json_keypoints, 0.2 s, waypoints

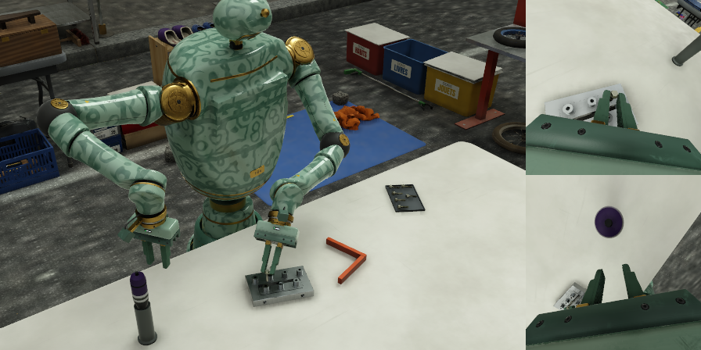R 327 -489 194, 0 0 -100, -90 -44 0, 32. L 440 -232 77, 36 -68 -64, -87 -50 5, 13. Base. Camera 1303 -1056 1132, -62 58 -54, 69 72 -1
{"right": {"points": [326.8, -489.1, 313.7, 350.8, -477.5, 193.8, 304.0, -500.5, 193.6]}, "left": {"points": [396.7, -149.9, 153.9, 425.1, -239.8, 77.7, 454.0, -223.2, 76.2]}, "base": [0.0, 0.0, 0.000]}

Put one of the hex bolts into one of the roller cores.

{"right": {"points": [327.6, -488.7, 314.0, 351.3, -477.3, 194.1, 304.3, -499.9, 194.0]}, "left": {"points": [405.2, -160.9, 150.9, 438.4, -248.5, 75.1, 455.8, -238.4, 73.8]}, "base": [0.1, 0.1, 0.000]}
